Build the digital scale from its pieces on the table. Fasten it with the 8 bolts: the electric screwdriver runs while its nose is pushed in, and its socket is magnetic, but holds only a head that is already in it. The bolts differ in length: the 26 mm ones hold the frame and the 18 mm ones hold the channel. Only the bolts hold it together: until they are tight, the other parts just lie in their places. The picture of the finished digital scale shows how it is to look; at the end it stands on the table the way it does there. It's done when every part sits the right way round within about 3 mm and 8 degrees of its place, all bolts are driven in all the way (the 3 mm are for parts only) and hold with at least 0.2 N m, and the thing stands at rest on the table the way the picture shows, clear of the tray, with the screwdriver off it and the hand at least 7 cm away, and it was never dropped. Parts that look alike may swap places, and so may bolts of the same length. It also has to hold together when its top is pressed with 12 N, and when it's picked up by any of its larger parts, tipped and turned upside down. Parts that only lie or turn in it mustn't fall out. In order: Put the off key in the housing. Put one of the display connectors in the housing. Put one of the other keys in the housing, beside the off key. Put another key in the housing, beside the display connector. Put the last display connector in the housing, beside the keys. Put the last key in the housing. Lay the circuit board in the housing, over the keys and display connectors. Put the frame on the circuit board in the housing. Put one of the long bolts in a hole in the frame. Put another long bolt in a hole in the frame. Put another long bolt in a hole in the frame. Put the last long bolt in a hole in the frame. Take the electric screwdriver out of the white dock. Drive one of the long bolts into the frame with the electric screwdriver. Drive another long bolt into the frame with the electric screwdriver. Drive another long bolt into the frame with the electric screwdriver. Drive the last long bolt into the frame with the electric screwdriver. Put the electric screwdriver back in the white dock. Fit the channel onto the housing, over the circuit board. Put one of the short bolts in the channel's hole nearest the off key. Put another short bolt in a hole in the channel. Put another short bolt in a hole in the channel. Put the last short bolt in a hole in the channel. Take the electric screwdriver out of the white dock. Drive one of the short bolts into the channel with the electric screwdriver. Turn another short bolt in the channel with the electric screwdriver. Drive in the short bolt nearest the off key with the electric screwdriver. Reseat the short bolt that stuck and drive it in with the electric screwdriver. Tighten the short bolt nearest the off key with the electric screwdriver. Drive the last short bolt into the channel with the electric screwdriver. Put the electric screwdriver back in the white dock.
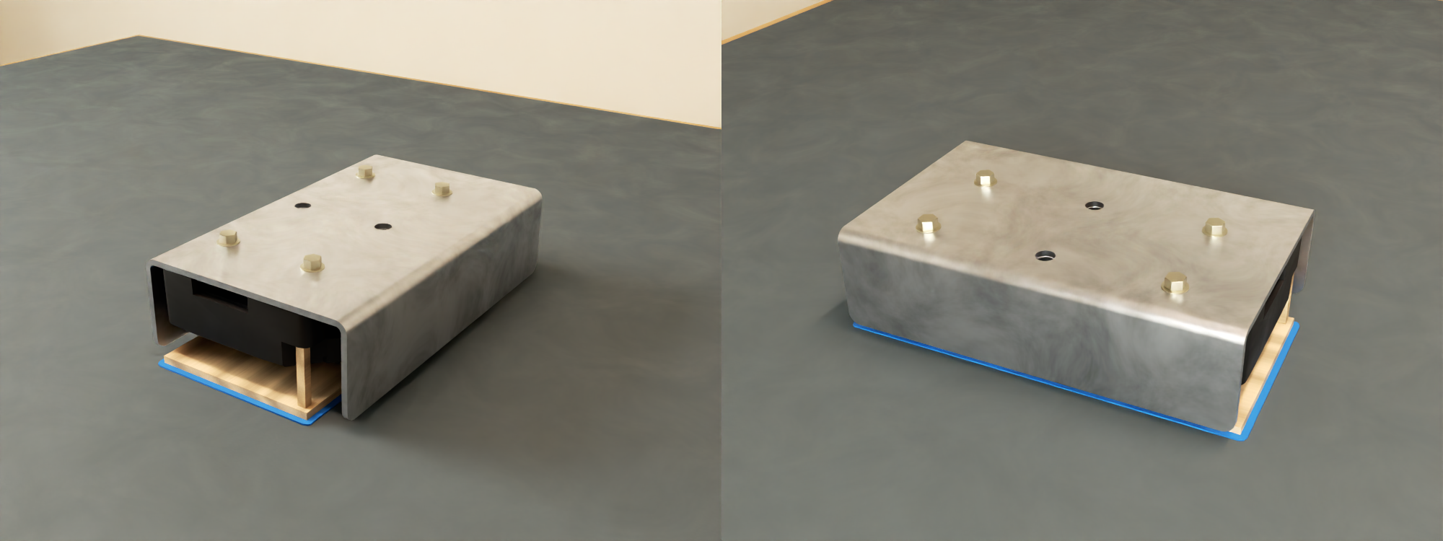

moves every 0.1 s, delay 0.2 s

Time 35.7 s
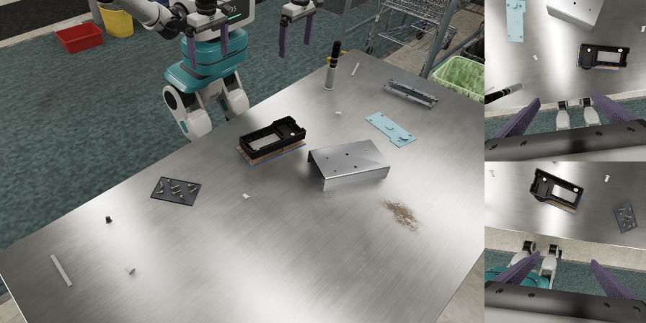C545 R472674550501600501429501430128e398608544 L550675574501600500429501430128e576623642

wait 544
R500499500 L500499500
R500493500e500493500 L500493500e500493500
R500485500e500484500 L500484500e500484500
R500478500e500477500 L500478500e500477500
R500475500e500474500 L500476500e500474500
R500475500e500473499 L500475500e501474500
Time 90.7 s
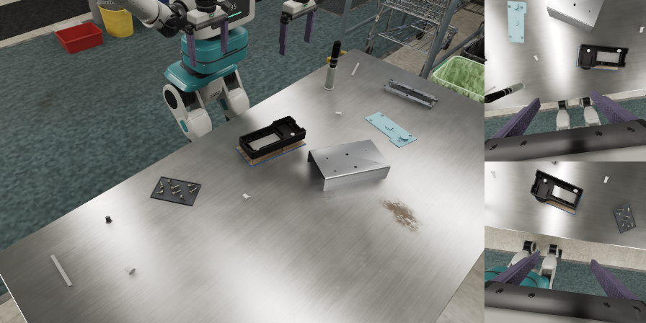C545 R472669550501600501429501430128e398602544 L550670574501600500429501430128e575617642

R500478500e500476498 L500477500e501477499
R500483500e500481498 L500483500e502482499
R500491500 L500492500
hold
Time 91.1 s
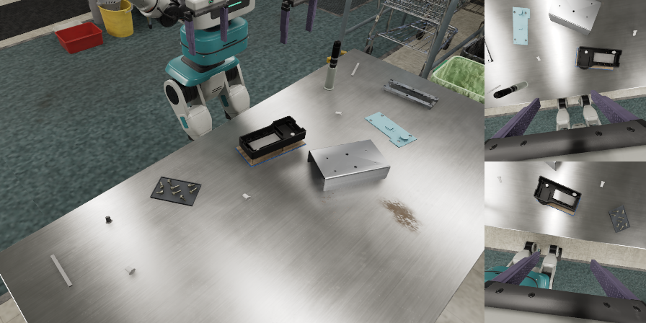C545 R472658550500600501429501430128e398592544 L550659574501600500429501430128e575607642

hold
hold
hold
R500500500
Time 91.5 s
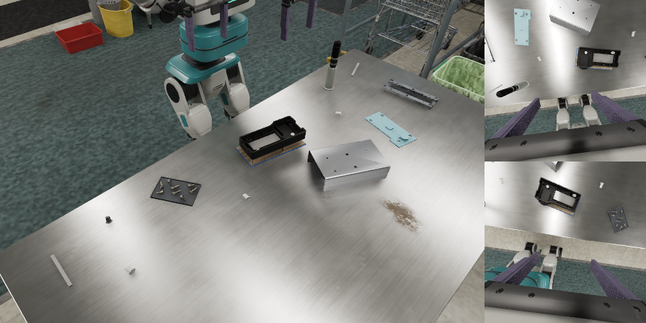C545 R472657550501600501429501430128e398592544 L550658574501600500429501430128e576606642

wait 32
R501499498500502499500
R502498494500505498500
R503496489500508496500e494500503
R504494485500512495500
R504493482500515494500e490502505
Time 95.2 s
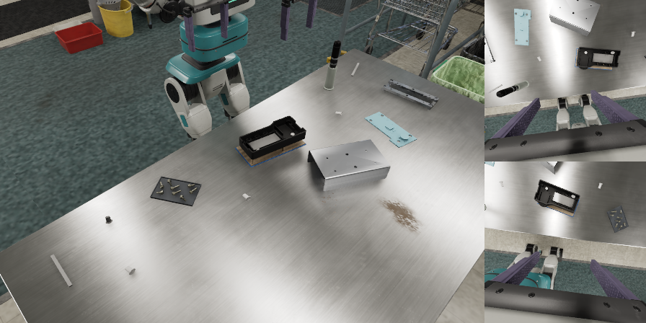C545 R473657548503600501425502434128e396592544 L550658574501600500429501430128e576606642

R505492477500518492500
R504490472500521490500e486504507
R502489467500523489500
R500487463501525488500e483507508
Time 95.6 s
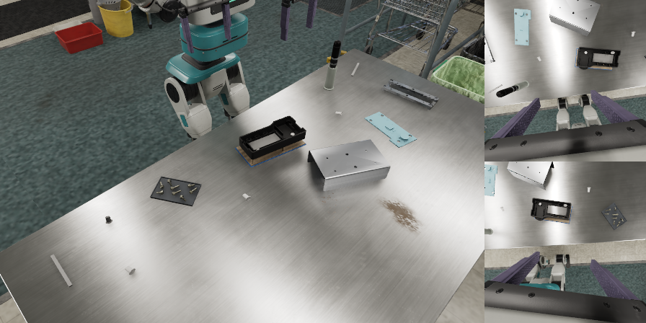C545 R475653539514599499412512454128e391594547 L550658574501600500429501430128e576606642

R497486458502528488500e483507510
R492486454502530487500e482510509
R488486451503531485500e480513509
R484487448504533484500
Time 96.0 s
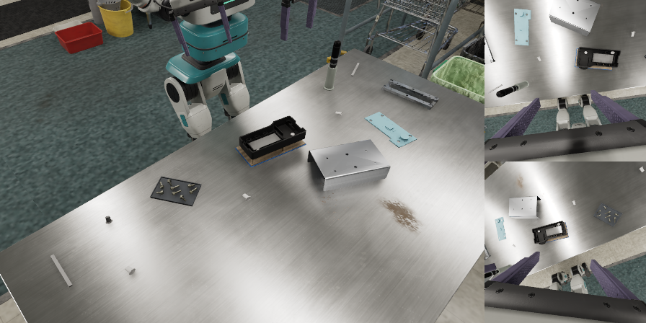C545 R474648522531595493405530494128e383598550 L550658574501600500429501430128e576606642

R478489445504534484500e481516507
R473493444505534483500
R468496444507534482500e483519507
R464500444508534482500
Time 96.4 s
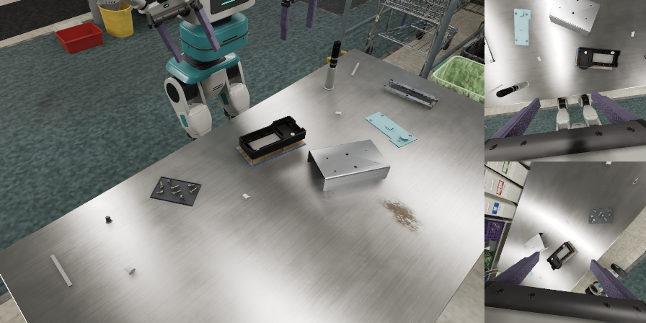C545 R466642498547586480425551541128e374606552 L550658574501600500429501430128e576606642

R460505445508534483500e487520504
R458511447509533483500e488523501
R457516450510532483500e490522500
R457521453510531484500e492522500
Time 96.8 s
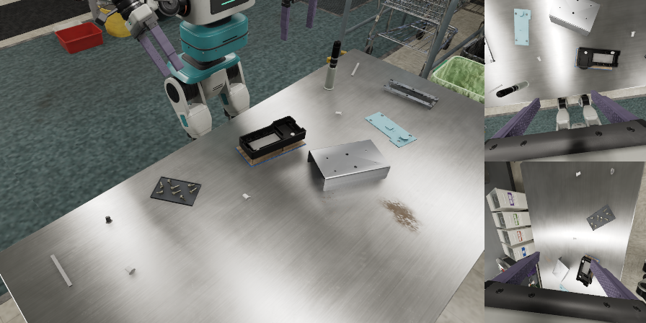C545 R450643474555575464472557577128e368616554 L550658574501600500429501430128e576606642

R458525457509529485500e493522499
R460529461509528486500e495521498
R462531465509526486500e497519497
R464533468509524487500e498519495
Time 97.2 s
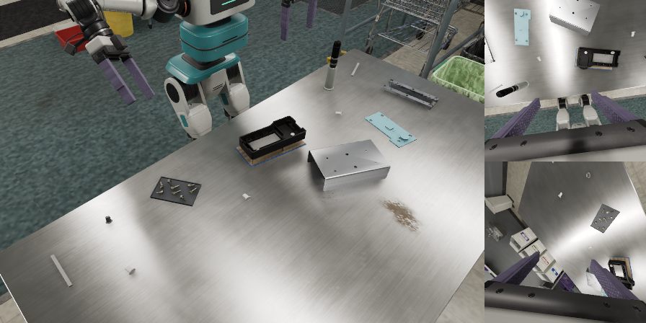C545 R432653454554568450523545586128e365626553 L550658574501600500429501430128e576606642

R467532471508523489500e500517494
R471532475508521490500e501515494
R474532479507519491500e502515494
R477529481506517492500e502512495
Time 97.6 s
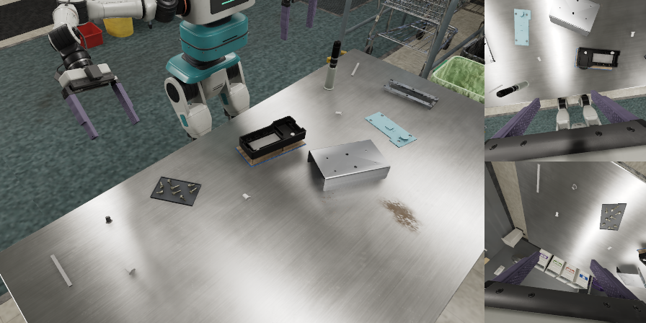C545 R417668440547566441560525576128e365634550 L550658574501600500429501430128e576606642

R480528484505516494500e502512494
R483522485504514495500
R485521489504512496500e503508495
R487518490503510496500
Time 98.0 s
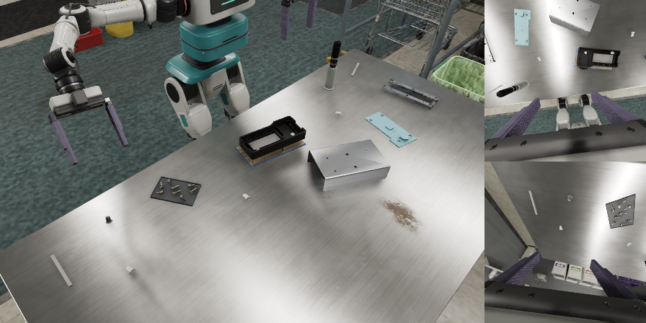C545 R407680432539566436580510559128e366638547 L550658574501600500429501430128e576606642

R489513491502508497500
R491511494501507498500e502504497
R494508496501506498500 Le501498500
R496505497e500503499
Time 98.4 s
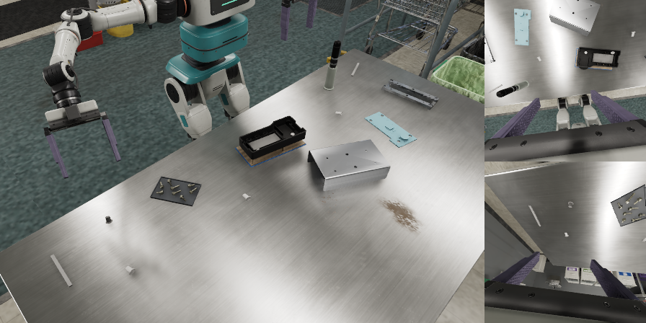C545 R402687427534567434588502548128e368641546 L550658574501600500429501430128e575607642

R498502499500501500500
hold
R500500500
hold
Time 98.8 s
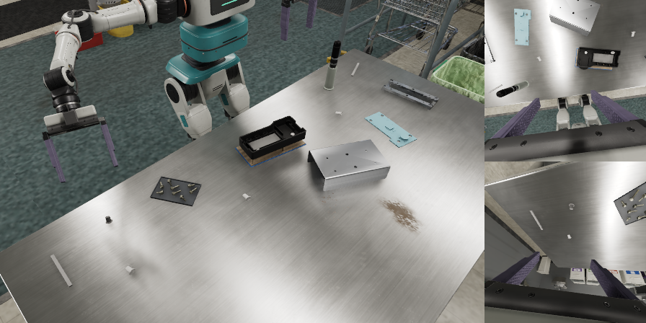C545 R400689426532567433590501544128e368641545 L550658574501600500429501430128e575607642

hold
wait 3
R500502500500500500461 L499501499500499501484
R500507501 L498505496498496503500
R500515501500500500460 L497511491497493505467
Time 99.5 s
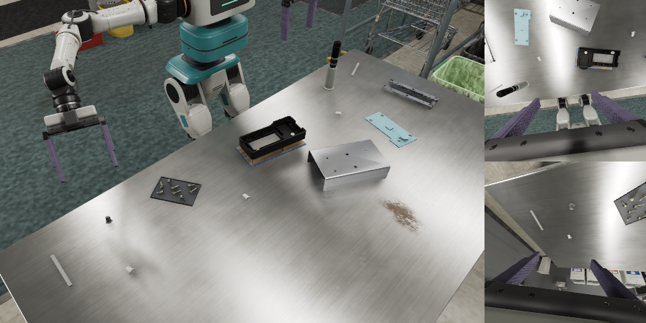C545 R400690426532567433590501544128e368641545 L550658574501600500429501429128e575607642

R500524501 L495518485495489509500
R500534499500500500460 L493524479493484512460
R500542499500500500460 L492529476492480516460
R501547499500500500460 L491531473492479519460
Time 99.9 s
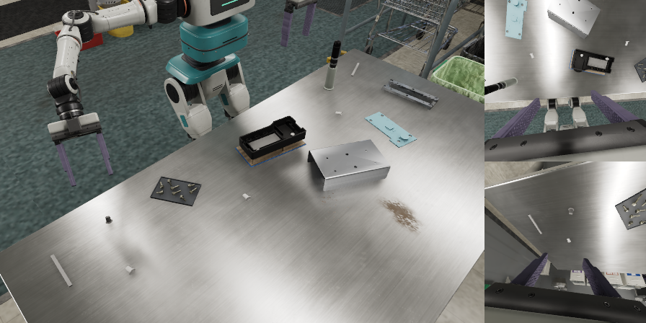C545 R400700426532567433590501544068e368642545 L548666567489599492443487419115e579613643

R500549499500500500478 L490532472493478521469e514530506
R500547500 L490532471495478522460
R500540500500501500500 L491531471496479522460
R499531501 L492530472496480523460
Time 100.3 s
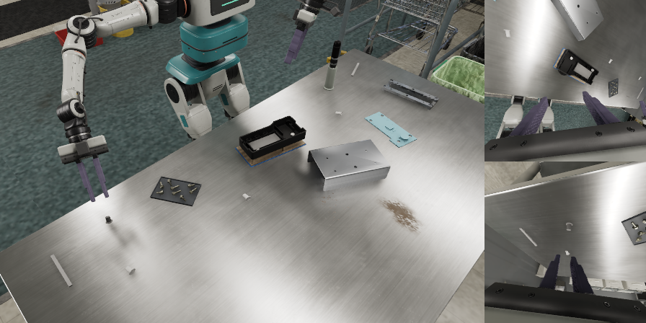C545 R401721426533567433590501544026e373645539 L543680555465590474480466408073e585627645

R499521501 L492529472497481524480
R498512500 L492527474499483524500
R500506500 L493523477500486522500
L495519481500489517500
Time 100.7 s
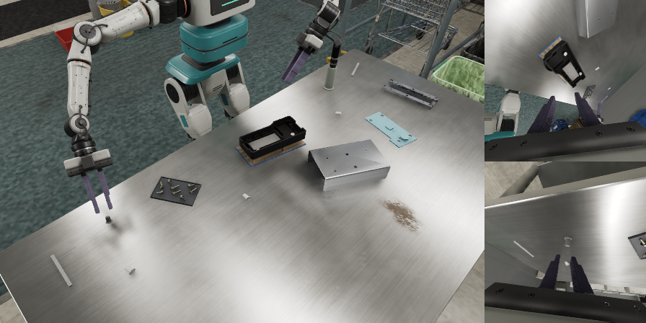C545 R400731426532567433590501543026e377647535 L539693542445572459520463409035e587644645

L496513487499492512500
L497508493499495507500
L499504497500498503500
hold
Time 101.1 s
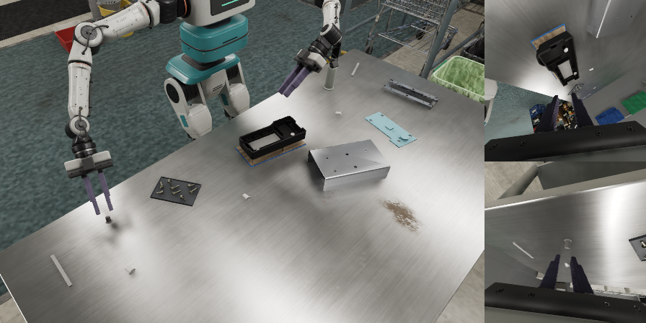C545 R400732426532567433590501543026e377647535 L537699536437561451538469413032e586654645

hold
hold
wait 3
R500501499
R500504499
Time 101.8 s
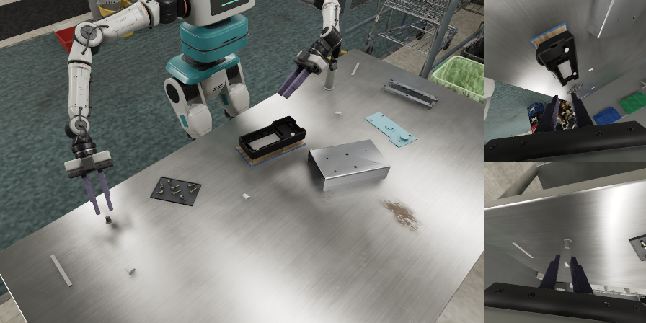C545 R400732426532567433590501543026e377647535 L537699536437560451539469413032e586655644

R501509500500501500500
R501515500
R500519499500501500500
R500518499
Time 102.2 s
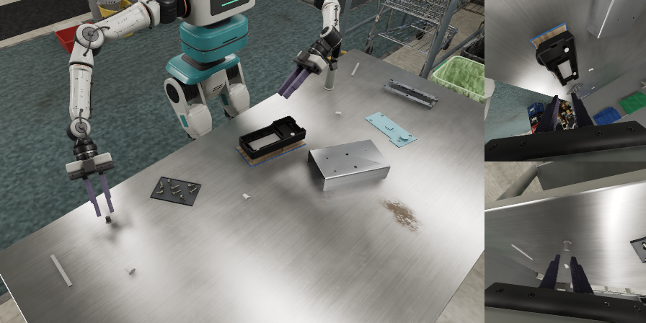C545 R401735426531567433590500543026e379648533 L537699536437560451539469413032e586655644

R500514500
R500508500
R500504500500501500483
hold
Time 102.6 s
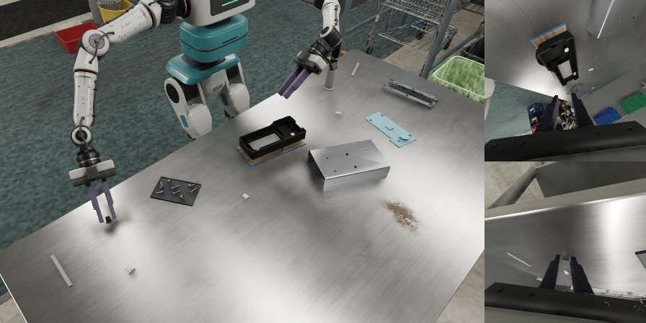C545 R401742426531567432591500542026e382651531 L537699536437560451539469413032e586655644

hold
hold
hold
R499500500500500500495
R500499500
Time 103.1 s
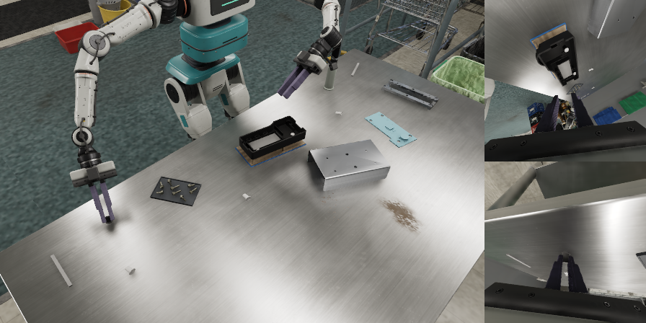C545 R401742426531567432591500541013e382651531 L537699536437560451539469413032e586655644

R500496500
R500491500
R500485500
R500482500
R500485500
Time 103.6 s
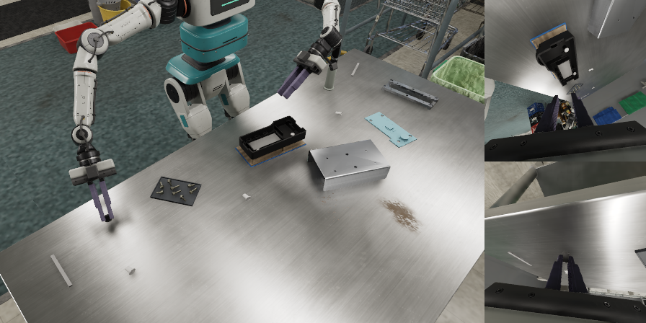C545 R401738426530567432591501541013e380649532 L537699536437560451539469413032e586655644

R500490500
R500494500
hold
hold
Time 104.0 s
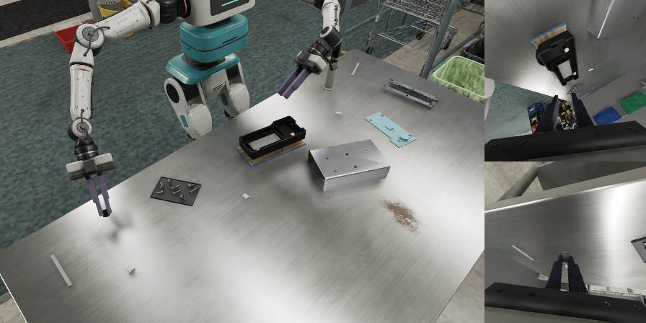C545 R401733426530567432591500541013e378648535 L537699536437560451539469413032e586655644

hold
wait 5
R502500502501500500500
R506500506503500498500
R513499513506500495500
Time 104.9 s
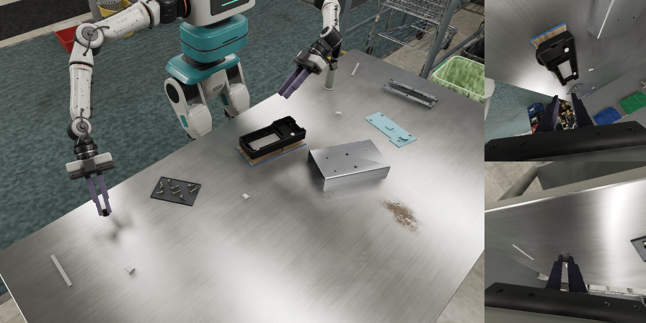C545 R401733426531567432591500541013e378647535 L537699536437560451539469413032e586655644

R521499522511499492500
R528497530516500489500
R533495537519500488500
R536495541521500488500
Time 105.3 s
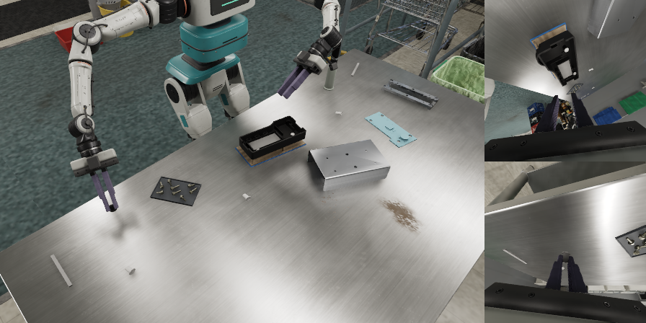C545 R408733434537572441590487541013e374646538 L537699536437560451539469413032e586655644

R538495543523501488500
R539495543523501489500 L499500501498501499500
R540495543524501489500 L497500502495503496500
R539494543525501490500 L494500504492506492500
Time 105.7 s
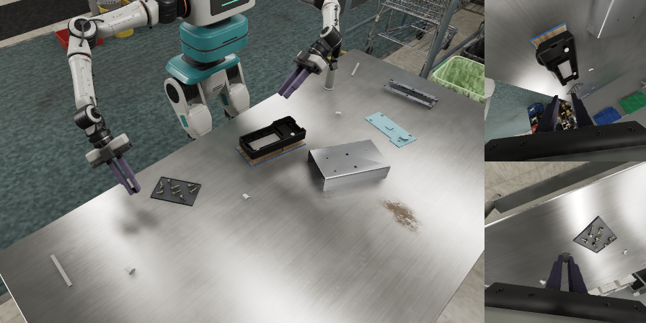C545 R424731452550580465586459531013e372644540 L537699536437560451538469413032e586655645

R538494544525500492500 L491500506486511487500
R538494544524500493500 L488501508481515482500
R538493544525501494500 L485502511478517478500
R537493544525501496500 L482501512476519476500e505496511
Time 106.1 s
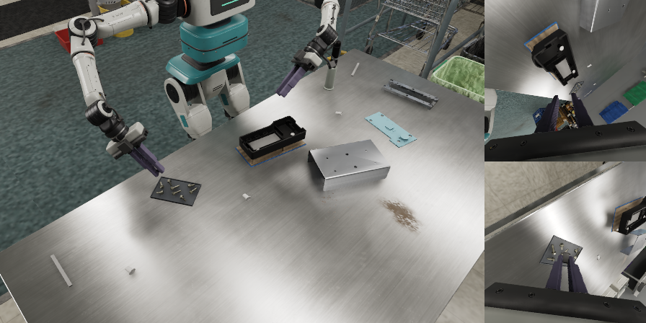C545 R440728471560580494580441511013e374644538 L534700538440561448521449416032e588655648

R536494543525500497500 L483500512476521475500
R536494543525500498500 L484500512477521474500
R535494542526499499500 L483500512477521473500
R534493542525499500500e519504484 L482500512478521473500e502489504
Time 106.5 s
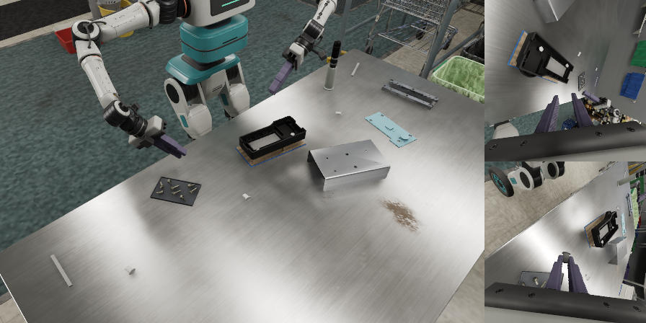C545 R457725490564573523577437485013e379647534 L527700543448563443473424441032e590654653

R534492542525498501500 L483500513479521473500
R534492542525498503500 L483500513480521472500
R533492543525497504500 L483501512481520471500
R533490543524497504500e525507485 L482499512481521471500
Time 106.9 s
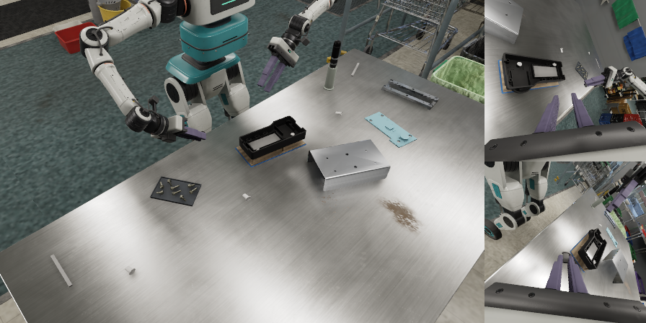C545 R472722509562560550578448464013e388650527 L519700549455563437429432483032e590650654

R533490541524496505500 L483500512482521471500e499491494
R534489539523495506500 L485501510484519472500
R533490540523494507500 L485503506486517475500
R531490537522495507500 L486506501489514481500
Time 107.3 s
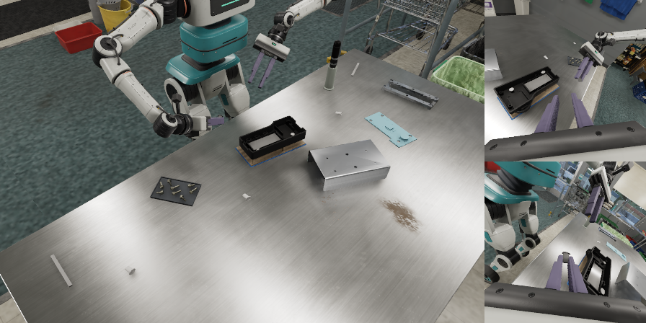C545 R487718528555541573584471453013e400655521 L512700554463563432407472524032e590647651

R527493532519495506500 L489508497493509487500
R521495525514495505500e529509495 L492508495497505492500
R515496518510497504500 L495506494499502497500
R508498510506499502500 L498504495
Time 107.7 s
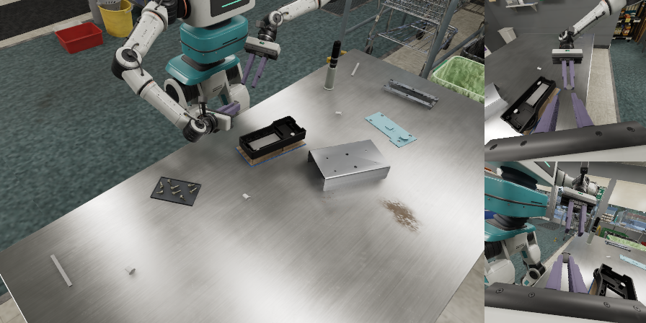C545 R500714544545521587589494456013e415660517 L506702554467563429410501543032e587647645

R503500504
R501499501500500500500
hold
hold
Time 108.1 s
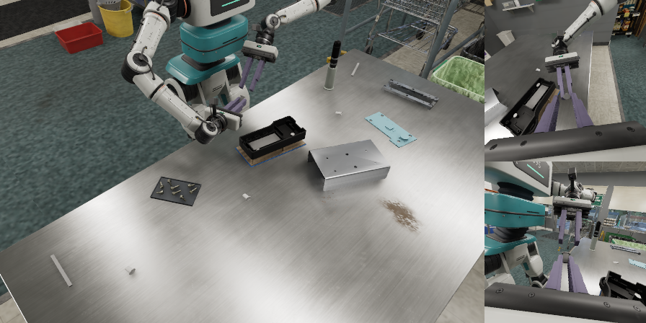C545 R503713548542516589590500457013e418661517 L505704552467563429410503544032e587648644

hold
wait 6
L498503498
L495506494500500499500
L493508491
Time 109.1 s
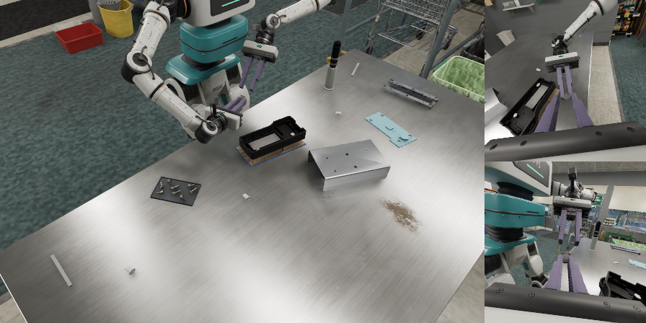C545 R503713548542516589590500457013e418661517 L505704552467563429410503544032e587649644

L493509491501500499500
L495508493
L497505495500500499485
hold
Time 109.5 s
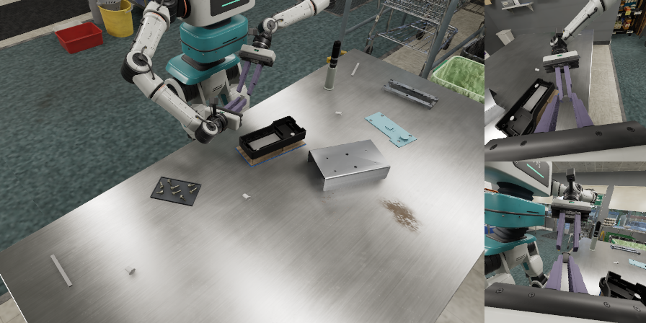C545 R503713548542516589590500457013e418661517 L502707548468564430410503544032e584651639

hold
L500500500
hold
hold
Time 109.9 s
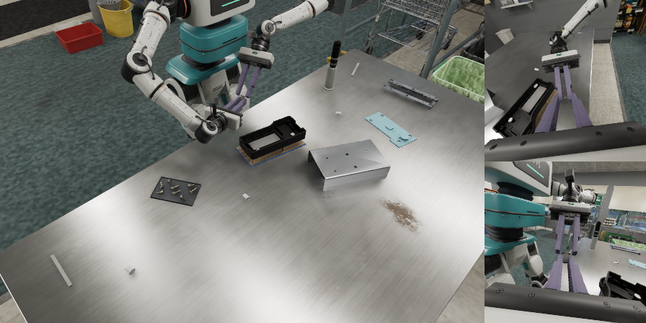C545 R503713548542516589590500457013e418661517 L502708547469564430410504544021e584651638

L500500500500501500493
L500500500500501500504
hold
hold
hold
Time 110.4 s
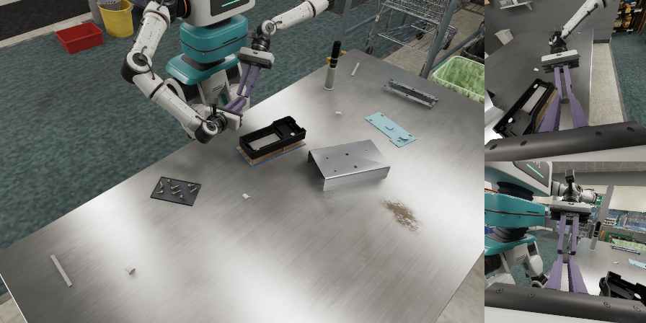C545 R503713548542516589590500457013e418661517 L502708547468564430411504544021e584651638

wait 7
Le498544511
hold
hold
hold
hold
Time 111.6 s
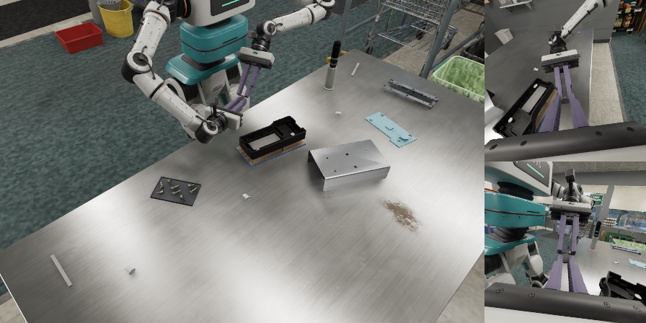C545 R503713548542516589590500457013e418661517 L502708547468564430411504545021e583662641

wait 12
R500500500500500500515
hold
hold
hold
